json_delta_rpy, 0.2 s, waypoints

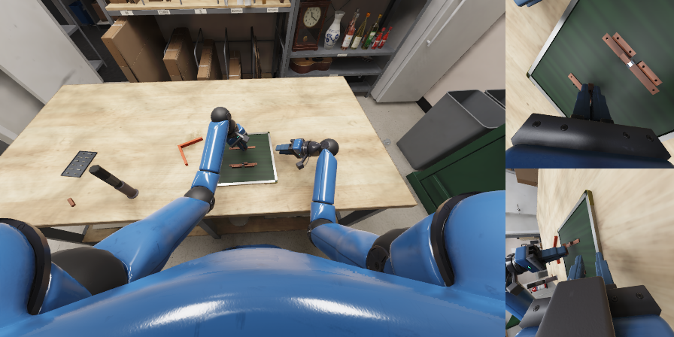R 588 -164 59, 44 71 -55, -1 -61 -79, 24. L 622 14 51, 9 -34 -94, -55 76 -33, 9. Base. Camera 98 -4 707, 52 -3 -86, -6 -100 0

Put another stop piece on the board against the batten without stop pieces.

{"right": {"rotation": {"roll": -0.5, "pitch": 0.0, "yaw": 0.1}}, "left": {"position": {"x": 14.4, "y": 8.2, "z": 0.9}, "rotation": {"roll": 3.8, "pitch": 3.8, "yaw": 16.1}, "grip": 0.00}, "base": {"forward": 0.0, "left": 0.6, "turn_left": 0.0}}
